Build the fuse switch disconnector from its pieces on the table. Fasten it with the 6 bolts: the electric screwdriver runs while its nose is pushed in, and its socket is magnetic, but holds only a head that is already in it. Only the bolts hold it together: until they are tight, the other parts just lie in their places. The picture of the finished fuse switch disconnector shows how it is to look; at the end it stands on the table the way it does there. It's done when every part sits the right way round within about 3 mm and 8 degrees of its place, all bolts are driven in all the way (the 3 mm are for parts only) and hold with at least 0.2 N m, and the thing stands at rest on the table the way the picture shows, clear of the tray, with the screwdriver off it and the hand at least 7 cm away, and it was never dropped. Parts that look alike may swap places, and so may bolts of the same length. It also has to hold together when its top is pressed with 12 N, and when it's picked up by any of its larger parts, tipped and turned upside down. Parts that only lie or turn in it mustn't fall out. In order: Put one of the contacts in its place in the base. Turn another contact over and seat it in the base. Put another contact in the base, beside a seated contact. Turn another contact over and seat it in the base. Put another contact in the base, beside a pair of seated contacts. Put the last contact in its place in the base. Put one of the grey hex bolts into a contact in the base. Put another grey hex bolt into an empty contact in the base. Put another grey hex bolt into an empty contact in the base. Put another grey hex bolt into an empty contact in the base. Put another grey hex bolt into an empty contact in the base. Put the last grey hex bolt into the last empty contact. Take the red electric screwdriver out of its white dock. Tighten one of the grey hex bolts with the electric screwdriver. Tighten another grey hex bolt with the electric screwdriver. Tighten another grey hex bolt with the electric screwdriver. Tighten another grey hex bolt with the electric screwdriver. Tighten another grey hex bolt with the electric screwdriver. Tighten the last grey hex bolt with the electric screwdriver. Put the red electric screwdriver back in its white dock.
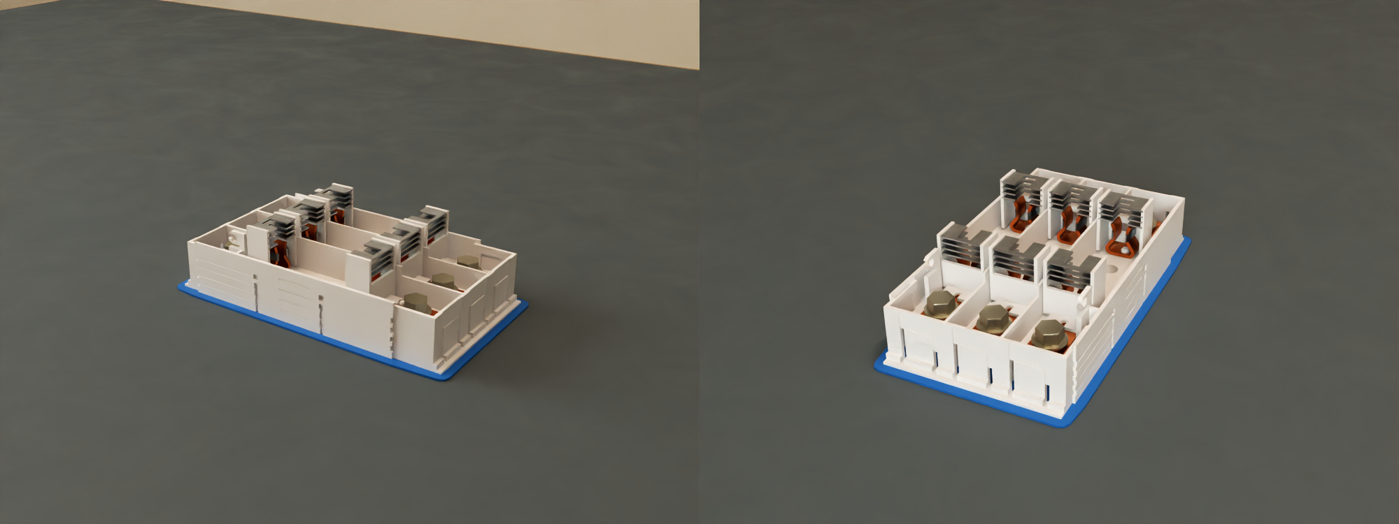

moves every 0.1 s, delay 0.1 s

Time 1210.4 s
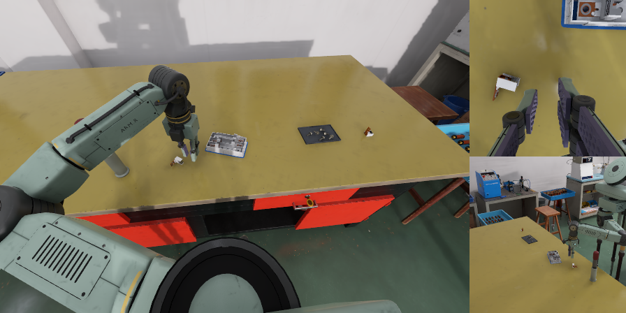C551 R459617352501600503598500482022e408572277

R493500500512482499500
R492500499515477499500
R493499499516475500500e494505472
R493499500516475502500
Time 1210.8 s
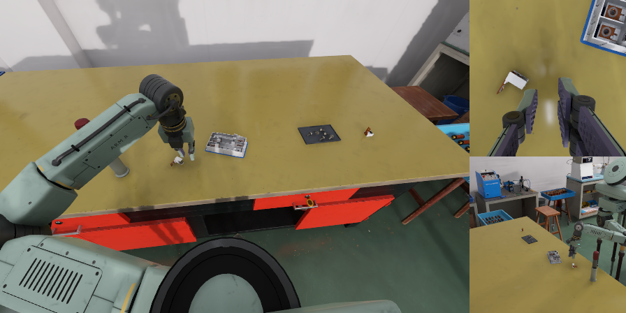C551 R456616352498597523599499512022e405575266

R492499501516475504500
R493499501516474505500
R493500500516474506500
R494500501515475507500
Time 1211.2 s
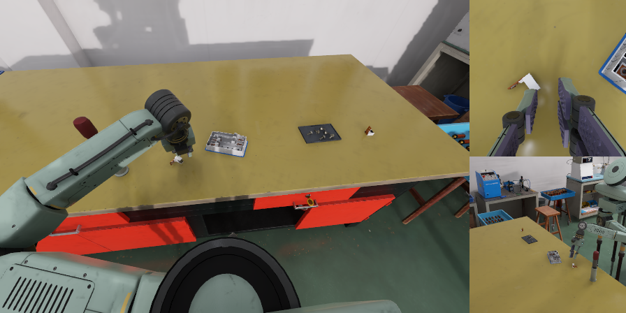C551 R453615352480589541588498547022e405574262

R494500501514475509500
R495500501513474511500e506482529
R495500501511475511500e510464535
R495500502509478511500e514453538
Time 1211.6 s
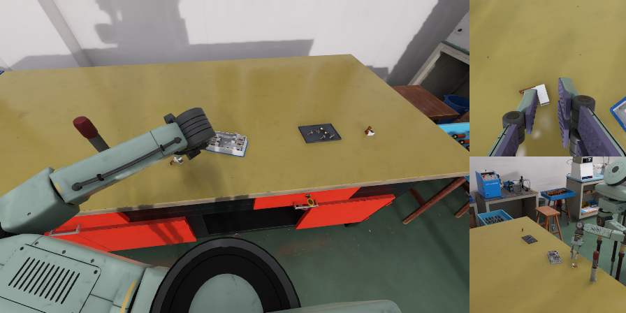C551 R451615353454577545567498574022e407567271

R496499501507482509500e516456535
R497501500505487506500e514473526
R498501501503492504500
hold
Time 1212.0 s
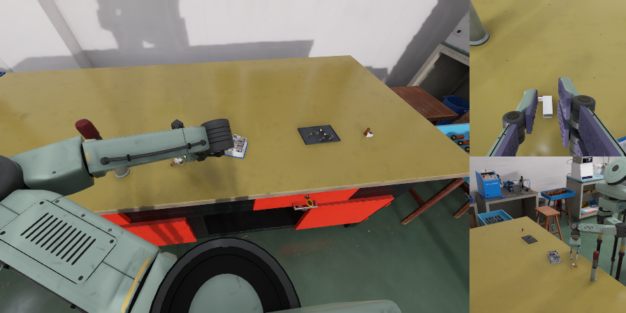C551 R450617353438568540552497586022e412556283

hold
hold
hold
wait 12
Re502495501
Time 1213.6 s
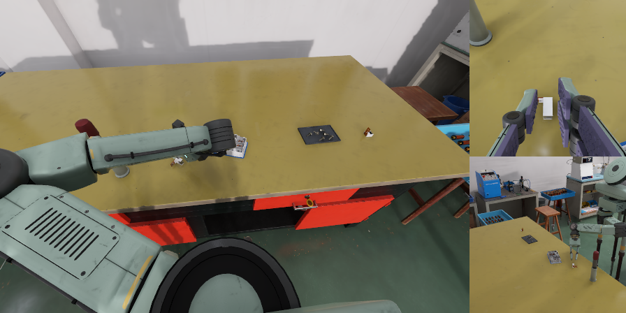C551 R450617353438567539551497586022e413556283

R500502500501500502500e505490504
R501504501503500505500e509485510
R501506501505500508500e513486518
R501507502506500510500
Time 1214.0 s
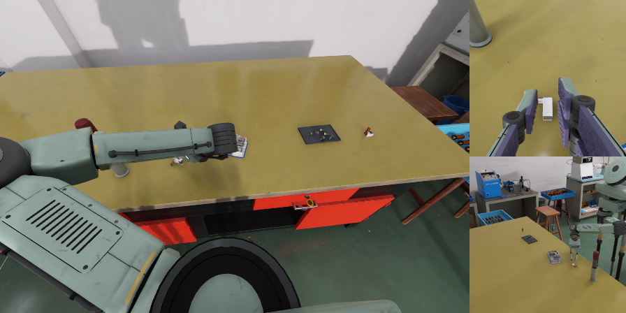C551 R450618354433562542551497586022e416551287

R501510501506500511500
R500512501505500509500
R500513500503499506500
R500512499502499503500
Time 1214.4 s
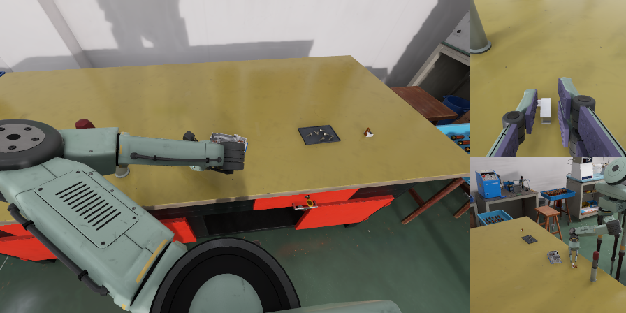C551 R450623354426550545551498586022e419554295

R501512499
R500510500
R500507501
hold
